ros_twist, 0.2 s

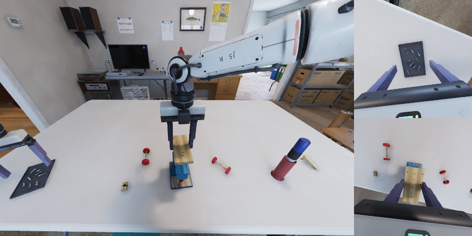R 469 -15 178, -1 0 -100, 11 -99 0, 60. L 457 615 59, 0 0 -100, -46 89 -1, 114. Base. Camera 159 0 494, 84 0 -54, 0 -100 0

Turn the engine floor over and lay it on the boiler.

right_twist: {linear: {x: 0.001, y: 0.005, z: -0.059}, angular: {x: 0.00, y: 0.00, z: 0.00}}
right_gripper: {position: 0.049}
left_twist: {linear: {x: 0.000, y: 0.000, z: 0.000}, angular: {x: 0.00, y: 0.00, z: 0.00}}
left_gripper: {position: 0.114}
cmd_vel: {linear: {x: 0.000, y: 0.000}, angular: {z: 0.00}}
